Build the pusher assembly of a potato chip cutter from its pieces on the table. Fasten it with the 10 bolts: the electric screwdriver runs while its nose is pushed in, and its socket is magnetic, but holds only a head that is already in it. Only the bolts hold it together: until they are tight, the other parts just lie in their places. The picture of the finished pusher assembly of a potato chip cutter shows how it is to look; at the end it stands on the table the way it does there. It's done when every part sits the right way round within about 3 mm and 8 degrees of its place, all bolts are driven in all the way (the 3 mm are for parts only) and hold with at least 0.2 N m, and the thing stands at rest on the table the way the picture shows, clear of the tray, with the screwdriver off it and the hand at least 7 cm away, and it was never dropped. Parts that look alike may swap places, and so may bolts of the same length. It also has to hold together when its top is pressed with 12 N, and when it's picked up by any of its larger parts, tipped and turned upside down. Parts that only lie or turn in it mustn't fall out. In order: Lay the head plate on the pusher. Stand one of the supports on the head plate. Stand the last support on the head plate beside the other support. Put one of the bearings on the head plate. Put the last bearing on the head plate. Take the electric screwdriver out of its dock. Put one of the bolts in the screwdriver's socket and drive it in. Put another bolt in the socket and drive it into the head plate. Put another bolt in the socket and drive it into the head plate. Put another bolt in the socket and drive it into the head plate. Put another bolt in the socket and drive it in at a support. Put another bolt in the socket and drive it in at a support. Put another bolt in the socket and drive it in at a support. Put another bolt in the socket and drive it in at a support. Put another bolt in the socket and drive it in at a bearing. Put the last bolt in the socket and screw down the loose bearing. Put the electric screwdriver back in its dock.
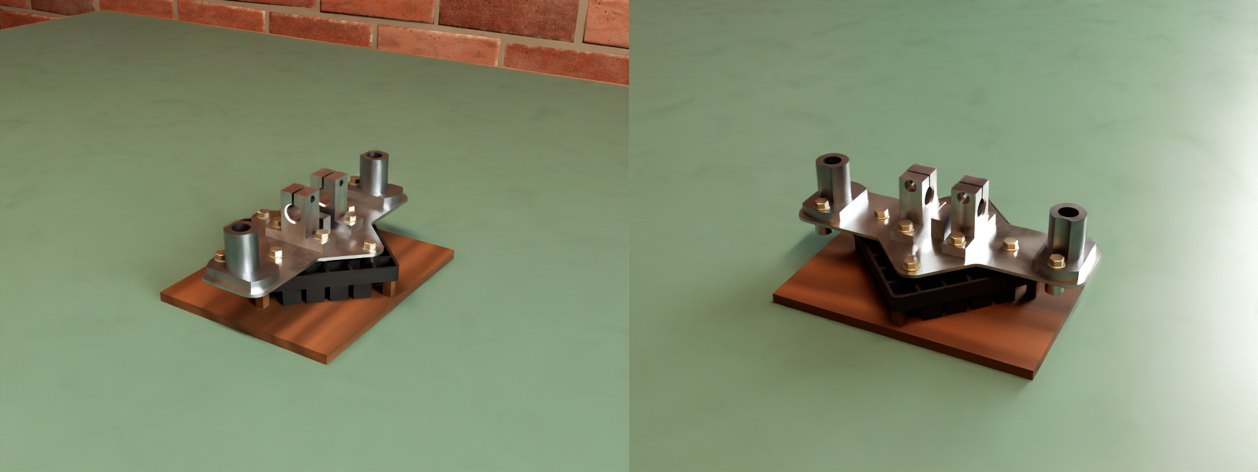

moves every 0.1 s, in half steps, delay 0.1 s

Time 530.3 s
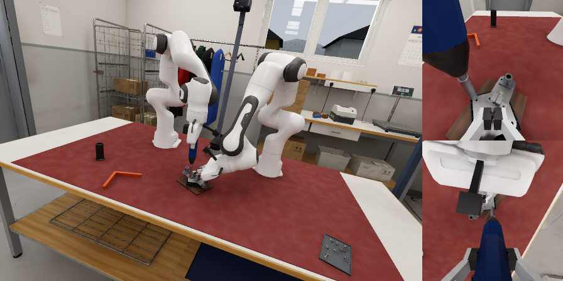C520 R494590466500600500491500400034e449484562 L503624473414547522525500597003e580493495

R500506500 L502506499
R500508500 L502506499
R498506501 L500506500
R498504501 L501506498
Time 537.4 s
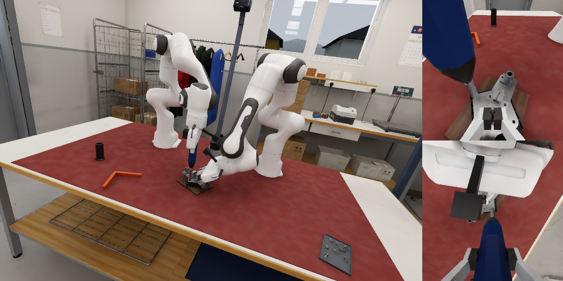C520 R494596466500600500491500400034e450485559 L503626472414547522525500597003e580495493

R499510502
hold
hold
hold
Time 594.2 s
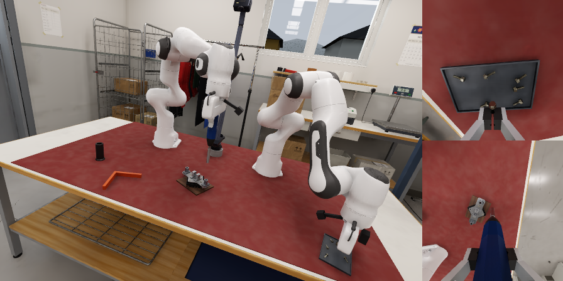C520 R511557445500600500468500405034e455490550 L637634386500600500564500577002e608507469

hold
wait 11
L496500501
L485496506503500503500
L469492515505500509500
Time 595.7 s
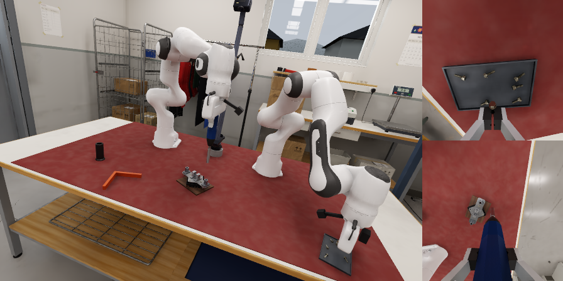C520 R511557445500600500468500405034e455490550 L636634387500600500564500576002e607507470

L451488525508498514500
L433486534514496521500
L417478537516496525500
L408476542519496528500
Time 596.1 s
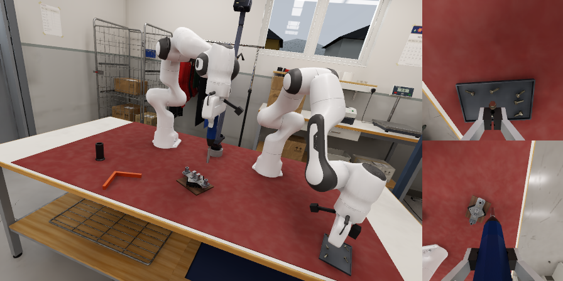C520 R511557445500600500468500405034e455490550 L626631391490599506563501577002e607503473

L402474543519496528500
L403476547521496527500
L402472550519496528500
L404470549521496529500
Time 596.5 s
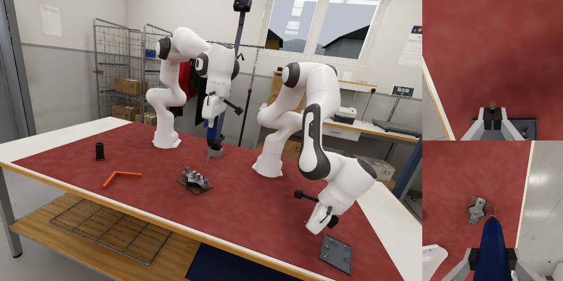C520 R511557445500600500468500405034e455490550 L609627399473595516561504579002e606499478

L403468547521496529500
L403472547521496529500
L403474545521496527500
L405476545521496527500
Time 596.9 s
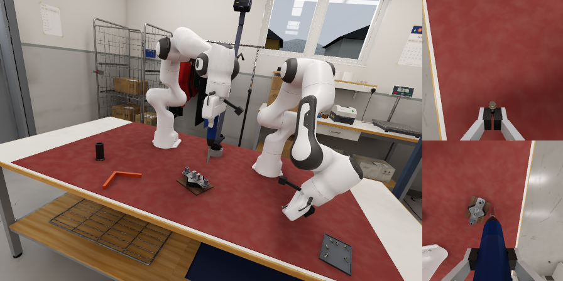C520 R511557445500600500468500405034e455490550 L586620410452583529557504582002e605495482

L406480542519498530500
L407486544521498529500
L408492548521498529500
L408494548521498529500
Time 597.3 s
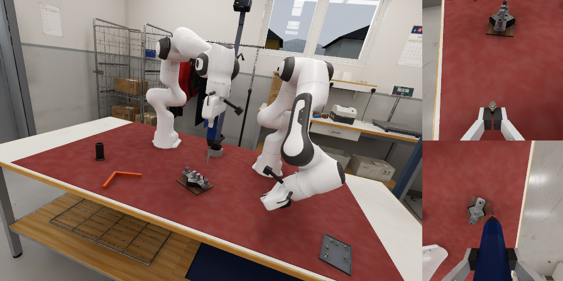C520 R511557445500600500468500405034e455490550 L565616419437567538554503584002e604495483

L405494547521498529500
L403494545521498529500
L403496545521498527500
L405498545521498527500
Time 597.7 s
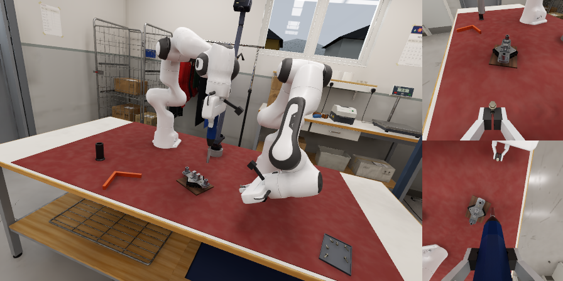C520 R511557445500600500468500405034e455490550 L545615429425547546553502585002e601498480

R500500500 L407496544519498528500
R498504499 L412496540518498526500
R498512501 L420498538514498519500
R498520501 L431500535510498514500
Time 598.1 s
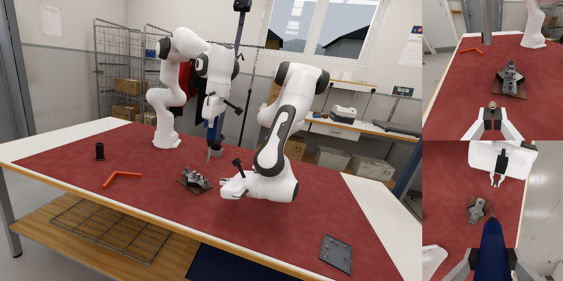C520 R511557445500600500468500405034e455490550 L526614438417526550552501585002e597503475

R498528501500498500500 L443500531
R498528501 L455502524503500503500
R500522500 L467500516
R501510502 L482500509
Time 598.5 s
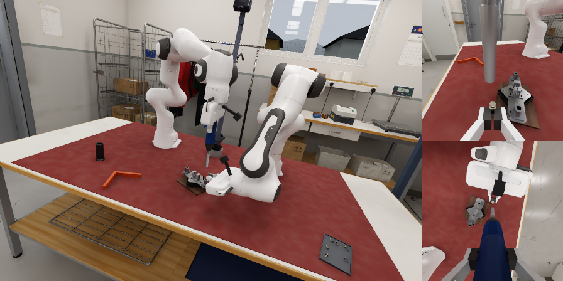C520 R511563445500600500469500405034e455491550 L513614444416518551552500586002e594505473

R500502500 L493498504
R500498500
L500500500
hold
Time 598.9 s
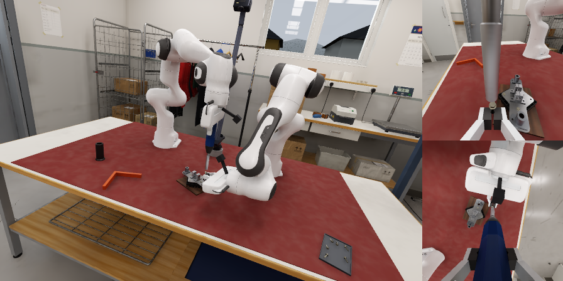C520 R511565445500600500469500405034e455491549 L510614445416518551552500586002e593505474

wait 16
R500498500
R500502500
R501506502
R501512502
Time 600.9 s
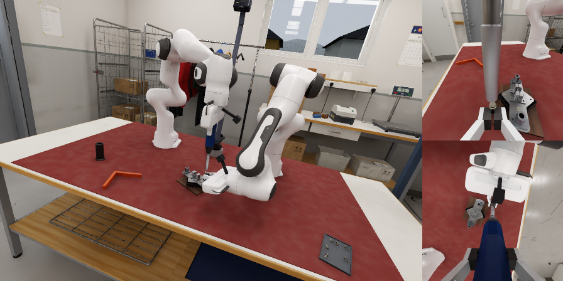C520 R511565445500600500469500405034e455491549 L511614445416518551552500586002e593505473

R501512502
R500512500
R500510500
R498510501
